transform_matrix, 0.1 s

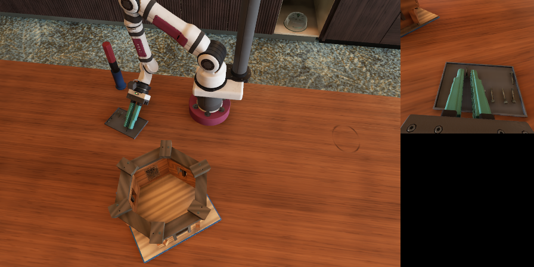R 131 -308 17, 79 -25 -56, -34 -94 -7, 12. Camera 707 46 936, -53 -6 -85, -12 99 0
matrix: 0.512 -0.341 0.789 0.131 -0.246 -0.938 -0.245 -0.308 0.823 -0.069 -0.564 0.017; gripper: 0.012

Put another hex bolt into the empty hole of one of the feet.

matrix: 0.515 -0.341 0.786 0.132 -0.249 -0.937 -0.243 -0.307 0.820 -0.071 -0.568 0.015; gripper: 0.000
